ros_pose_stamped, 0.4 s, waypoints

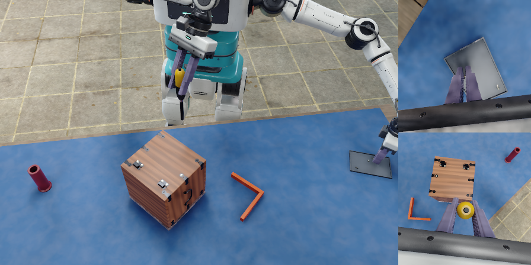R 450 -4 390, 39 -24 -89, -53 -85 0, 30. L 313 717 15, 0 0 -100, 92 -39 0, 6. Base. Camera 1166 181 1091, -62 -11 -78, -17 98 1
right_pose: {position: {x: 0.4501, y: -0.0039, z: 0.3897}, orientation: {x: 0.934, y: -0.269, z: 0.227, w: 0.065}}
right_gripper: {position: 0.0299}
left_pose: {position: {x: 0.3134, y: 0.7166, z: 0.0151}, orientation: {x: 0.833, y: 0.553, z: -0.002, w: 0.001}}
left_gripper: {position: 0.0062}
base: {forward: 0.0000, left: 0.0000, turn_left: 0.000}

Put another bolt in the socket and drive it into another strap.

right_pose: {position: {x: 0.4501, y: -0.0035, z: 0.3900}, orientation: {x: 0.934, y: -0.269, z: 0.227, w: 0.065}}
right_gripper: {position: 0.0000}
left_pose: {position: {x: 0.3244, y: 0.7029, z: 0.0238}, orientation: {x: 0.833, y: 0.553, z: -0.002, w: 0.001}}
left_gripper: {position: 0.0046}
base: {forward: 0.0001, left: 0.0000, turn_left: 0.000}
